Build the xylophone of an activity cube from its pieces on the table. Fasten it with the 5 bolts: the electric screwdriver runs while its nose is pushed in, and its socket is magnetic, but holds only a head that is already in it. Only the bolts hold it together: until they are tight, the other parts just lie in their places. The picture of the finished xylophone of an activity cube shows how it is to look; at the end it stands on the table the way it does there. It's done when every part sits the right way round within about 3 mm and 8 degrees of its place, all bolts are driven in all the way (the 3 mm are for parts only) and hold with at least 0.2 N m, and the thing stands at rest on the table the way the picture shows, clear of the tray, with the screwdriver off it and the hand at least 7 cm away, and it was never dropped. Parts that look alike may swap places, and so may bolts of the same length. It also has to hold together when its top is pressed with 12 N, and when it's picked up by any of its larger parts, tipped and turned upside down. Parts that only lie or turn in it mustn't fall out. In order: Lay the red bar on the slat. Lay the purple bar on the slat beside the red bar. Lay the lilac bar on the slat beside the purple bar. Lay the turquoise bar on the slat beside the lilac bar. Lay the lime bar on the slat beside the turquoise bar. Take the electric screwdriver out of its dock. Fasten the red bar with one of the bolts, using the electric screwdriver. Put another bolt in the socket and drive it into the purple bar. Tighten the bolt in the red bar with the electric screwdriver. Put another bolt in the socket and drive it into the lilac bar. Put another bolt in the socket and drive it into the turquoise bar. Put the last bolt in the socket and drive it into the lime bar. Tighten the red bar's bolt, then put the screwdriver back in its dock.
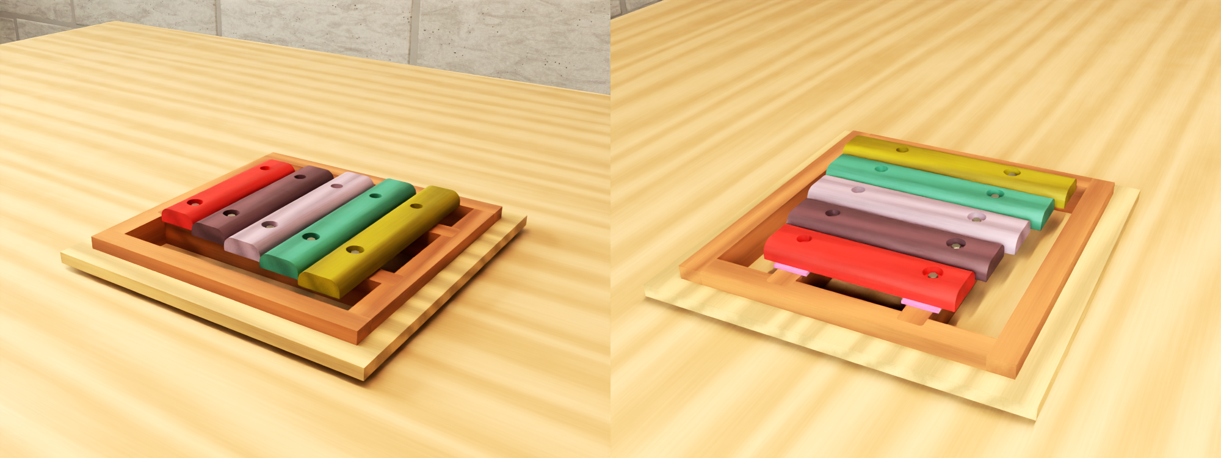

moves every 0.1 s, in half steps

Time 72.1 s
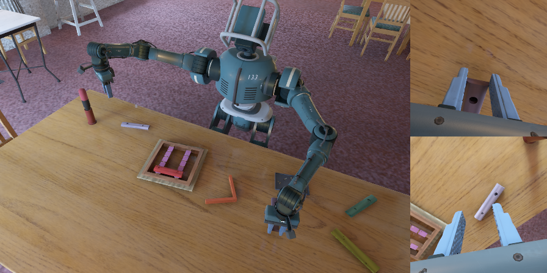C542 R395675519500600500444500583039e428650579 L573730373501600502402500519031e617665434

L474460524502486499500
L466464530502480499500
L457470539500476500500
L449472546500472500500
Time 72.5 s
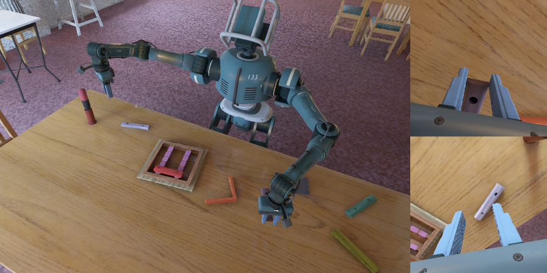C542 R395676519500600500444500583039e428650579 L566722380501600502400501505031e618662434

L442476554500468500500e490484498
L434482560502464499500
L428488565502462499500
L421492571503458501500
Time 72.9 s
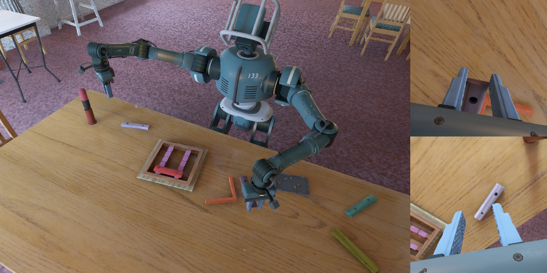C542 R395676519500600500444500583039e428649580 L554718391500600503401501483031e614660433

L419492570501458502500e461492497
Re501504497 L418492572500458500500
L417494575500456500500e448492499
L419496574500456500500
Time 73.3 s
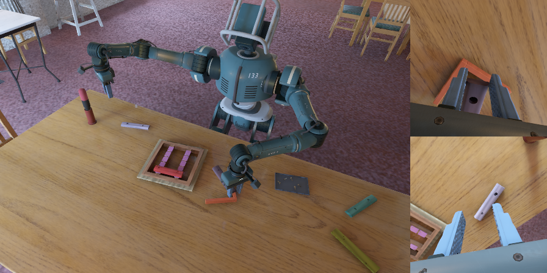C542 R395676519500600500444500583039e428649580 L537717407499600503411501454031e604659433

L418488572501458502500
L421494575500458500500
L422492572500458500500e434492511
Re500506496 L422492572501456502500
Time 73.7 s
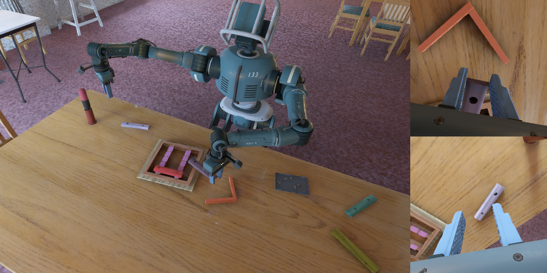C542 R395676519500600500444500583039e428648580 L520715423499600503430501429031e591658434

L419496572501456502500e425494520
Re502512495 L419502572502458499500
L424500567500462500500e427494528
L433510563500466500500
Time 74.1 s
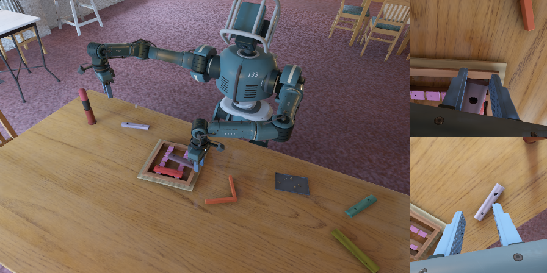C542 R395676519500600500444500583039e428650580 L501715441498600503459502409031e574658439

L441510552499474503500
L454520543501484502500
L468524529500490500500
L480530519
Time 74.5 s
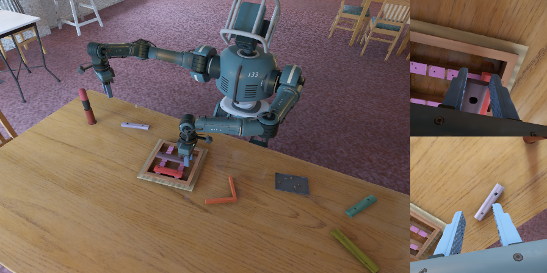C542 R395676519500600500444500583039e428649580 L490719450498600502472502404031e564660445

L489532510
L497530504501500502500
L501520502
hold
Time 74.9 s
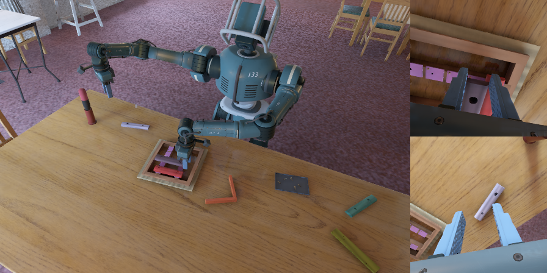C542 R395676519500600500444500583039e428649580 L489724451497600502473502404031e563663446

hold
hold
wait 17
L500506500
L501516502
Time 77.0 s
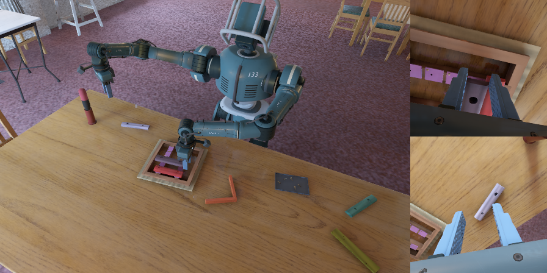C542 R395676519500600500444500583039e428649580 L489725451497600503473502404031e563663446

L502526504499500498500
L501532502
L500528500
L498520501
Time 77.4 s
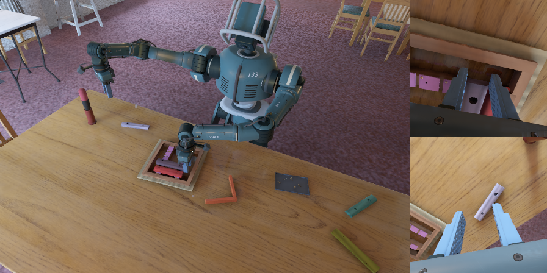C542 R395676519500600500444500583039e428649580 L489731452498600502473502404031e562666447

L498512501
L498508501
L498506501
hold
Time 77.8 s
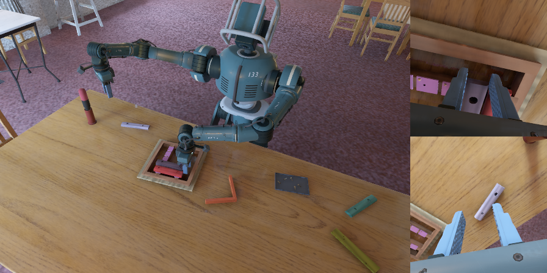C542 R395676519500600500444500583039e428649580 L489733452498600502473502404031e562668447

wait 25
L499502498500500500514
L499502498500500500508
hold
hold
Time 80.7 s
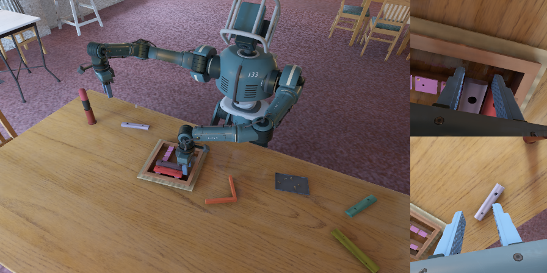C542 R395676519500600500444500583039e428649580 L489733452498600502473502404039e562668447

L501494502
L501484502
L502466499
L502446499
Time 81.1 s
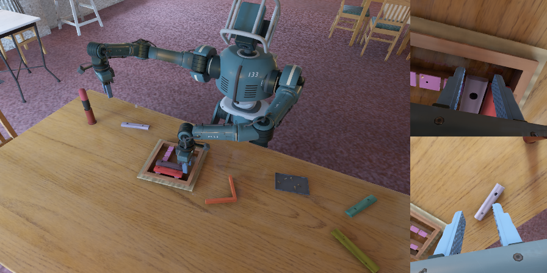C542 R395676519500600500444500583039e428649580 L489730452498600502473501404039e562666447

L503434501
L501428502e502456495
Re500500500 L500432500
L500442500
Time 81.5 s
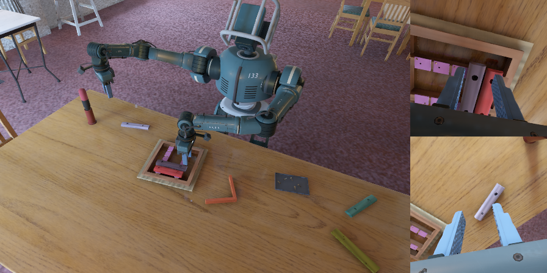C542 R395676519500600500444500583039e428650579 L489715452498600502473501404039e563658445

L500456500
L500474500
L497484499
hold
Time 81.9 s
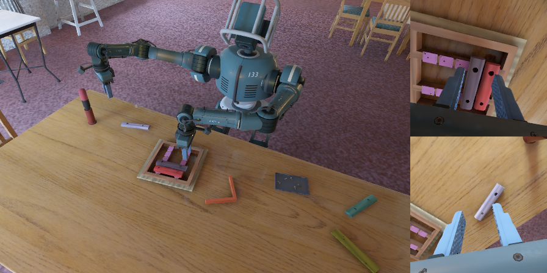C542 R395676519500600500444500583039e428649580 L489708452498600502473502404039e563654446

L500498500
hold
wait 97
R501506502500502500507 L507498496
R499516507 L518494491
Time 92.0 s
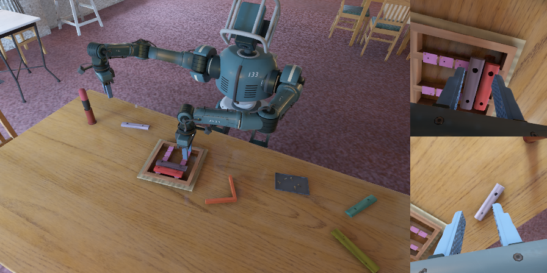C542 R395676519500600500445500583044e428649580 L490708452498600502473502404039e563654445

R497534517500510500500 L537486484
R496552524500520500500 L553480476
R496568533500530500500 L567474469500502500500
R496580542500540500500 L577472466500504500500
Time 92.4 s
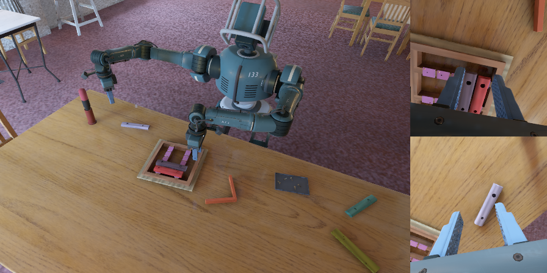C542 R394689525500600500460500592046e429653586 L502703446498600502472501404039e574652440

R496588547500546500500 L581472464500504500500
R496594545500550500500 L581472462500504500500
R496596540500548500500 L581470462
R496594538500546500500 L581470462501504497500
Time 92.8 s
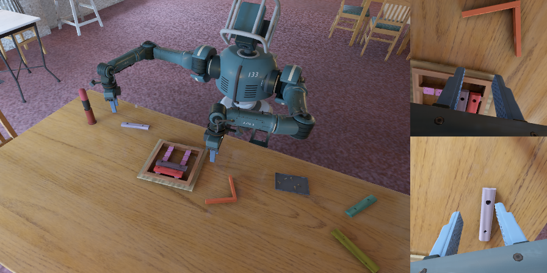C542 R394706533500600500490500600046e433657596 L517698439497600502470501405039e591651434

R498584532500540500500 L579468465502504499500
R499574525500534500500 L581468464500504500500e577484497
R500562518500526500500 L582468463500504500500
R500550513500514500500 L585468464501504497500
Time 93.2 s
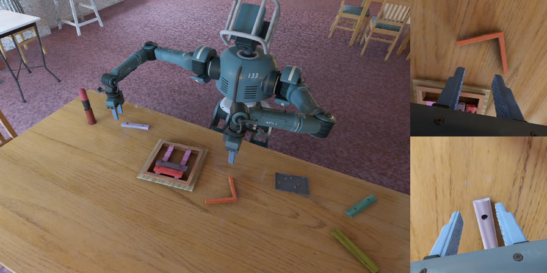C542 R394724539500600501517499598046e435659599 L537690430497600502466501406039e608648434

R499536507500506500500 L583468465501504497500
R500528504 L581468464500504500500
R500518500 L578470463500504500500e567490513
L580470462500504500500
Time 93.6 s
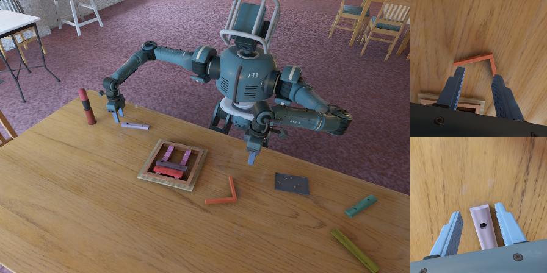C542 R394729540500600501519499598046e435659599 L552684423497600502464501407039e623647436

R500502500 L581474464500504500500
L582474463500504500500
L580472462499504498500e554484522
Re501502502 L580472462499504498500e550476524
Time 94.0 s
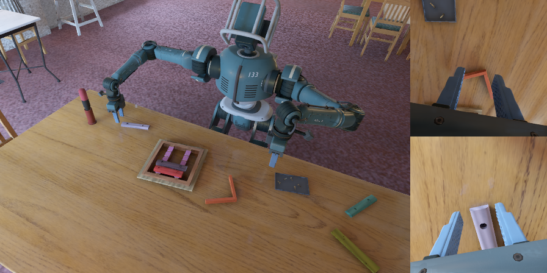C542 R394729540500600501519499598046e435658599 L572677414497600502460501408039e636645440

L582472463500504500500
L582474463502504499500
L581478464500504500500
L577484466499504498500
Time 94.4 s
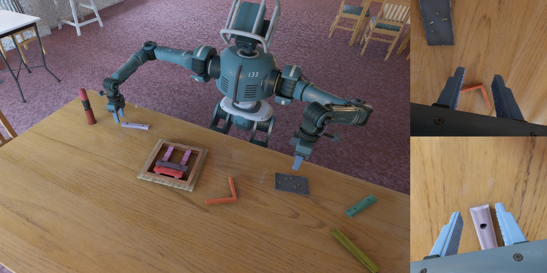C542 R394729540500600501519499598046e435659599 L589672407497600502457501410039e645644445

L567490469
L558494473
L545504482
L530514489
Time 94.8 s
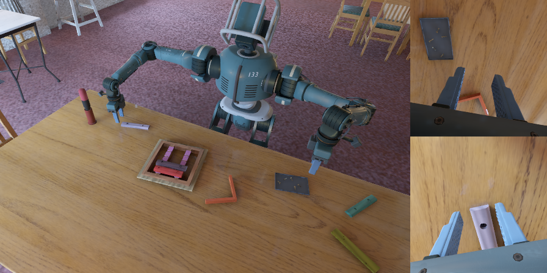C542 R394729540500600501519499598046e435659599 L601672402497600502457501410039e650646448

L519522493
L506526499
L501520502500502500500e508500507
hold
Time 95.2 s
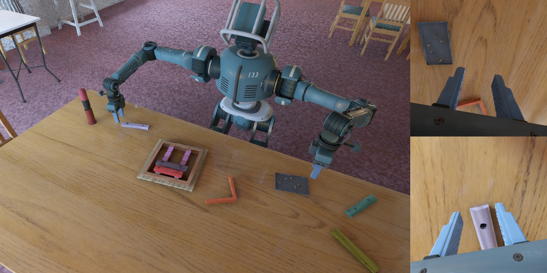C542 R394729540500600501519499598046e435659599 L602677401498600502456501410039e652647449

L500500500
hold
hold
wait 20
R500508500
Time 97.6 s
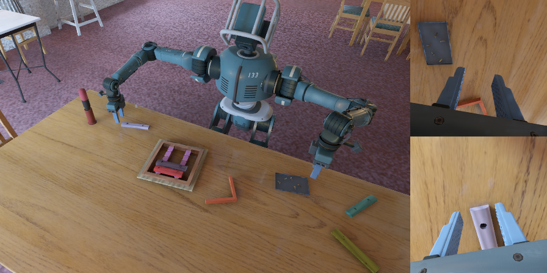C542 R394729540500600501519499598046e435659599 L602676401498600502456501410039e652647450

R501518497
R502528499
R502536499
R503532501
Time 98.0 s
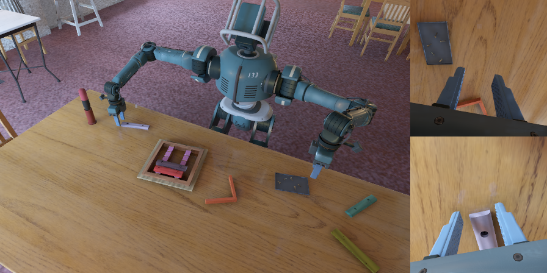C542 R394735540500600501519499598046e434659597 L602676401498600502456501410039e652647450

R500522500
R500512500
R500506500
hold
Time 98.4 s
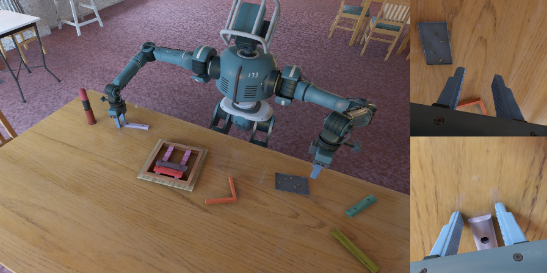C542 R394738540500600501519499598046e434659597 L602676401498600502456501410039e652647450

hold
R500500500501498502460
R500500500501498502460
R500500500500500500460
R500500500500502500464
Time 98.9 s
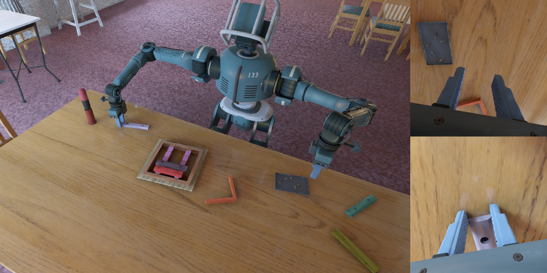C542 R394738540500600501518499598032e434659597 L602676401498600502456501410039e652647450

hold
hold
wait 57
R500496500
R500482500
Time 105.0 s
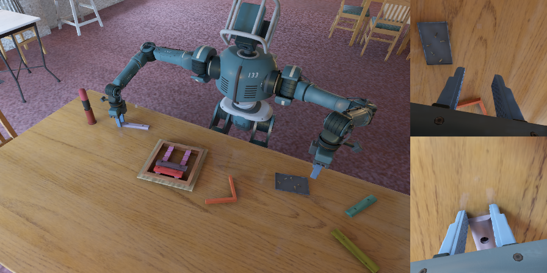C542 R394738540500600501519499598031e434659597 L602676401498600502456501410039e652647450

R500468500499498498500
R504456498499496498500
R510450493500494500500
R517452485500486500500
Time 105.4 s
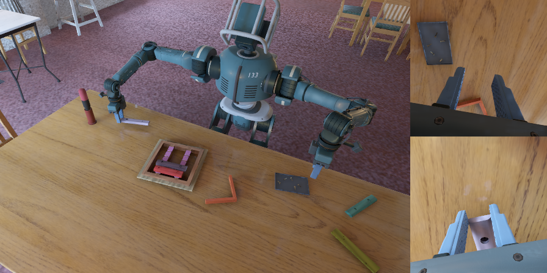C542 R395730539500600501517499599031e435659599 L602676401498600502456501410039e652647450

R525458479500480500500
R534464474500470500500
R542468468500460500500
R554472460502450499500
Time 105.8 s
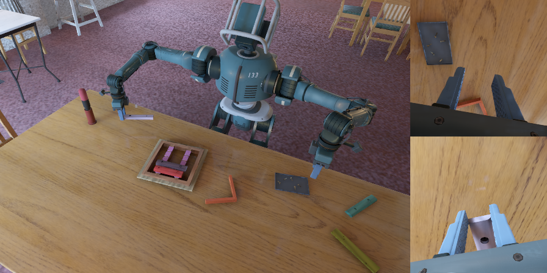C542 R402721534499600500494500600031e435659599 L602676401498600502456501410039e652647450

R561476452502444499500
R562482449499440498500
R563488446499438498500
R564492445499440498500
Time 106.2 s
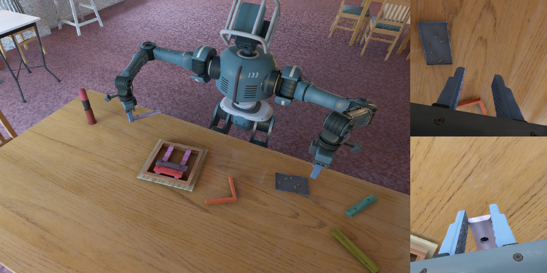C542 R414717523499600500452500588031e433658595 L602676401498600502456501410039e652647450

R566496445500442500500
R566496445500440500500e481486453
R566494445500440500500
R567494446499440498500
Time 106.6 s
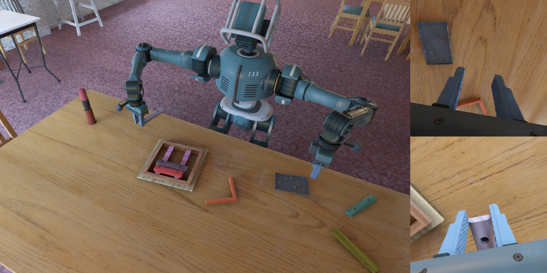C542 R428716512499600500419499559031e429655585 L602676401497600502456501410039e652646450

R568494448499440498500
R567494446500440500500e487486437
R565498447500440500500 Le499506498
R565498447500440500500e492486430
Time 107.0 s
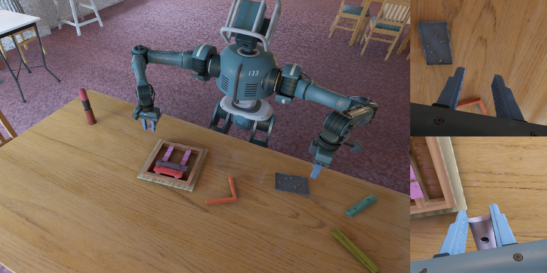C542 R442715500500600500402500518031e426654572 L602676401498600502456501410039e653646450

R565496447499440498500
R564492448499440498500
R565496447500440500500
R565494447500440500500e509486420
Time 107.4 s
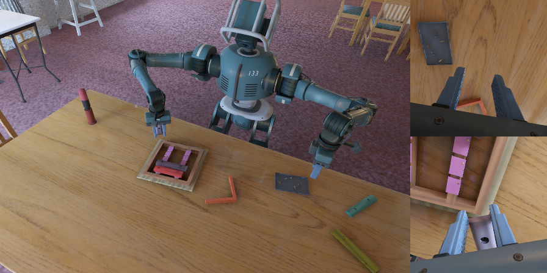C542 R453714490500600500402500478031e425652556 L602676401498600502456501410039e653646450

R567494446500440500500
R567492446500440500500
R566494449500440500500
R563500451499440498500
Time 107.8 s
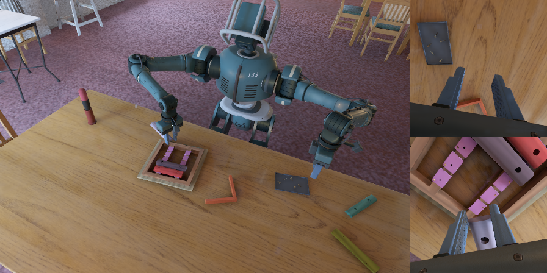C542 R469713477500600500426500433031e429650538 L602676401497600502456501410039e652647449

R562502449499442498500
R562506449500444500500
R560510450500448500500
R555514454500462500500e536502437
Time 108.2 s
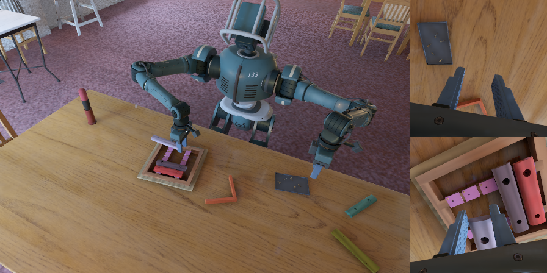C542 R481714467501600501455501411031e436651522 L602676401498600502456501410039e652647449

R547518461498474501500
R535526471498486501500
R521530485499494498500
R511530495
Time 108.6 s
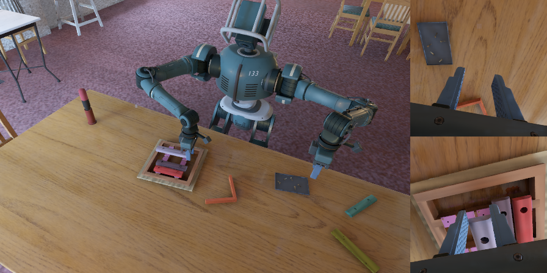C542 R490719459501600501471501404031e442653514 L602677401498600502456501410039e653646450

R504524498
R502516499
hold
hold
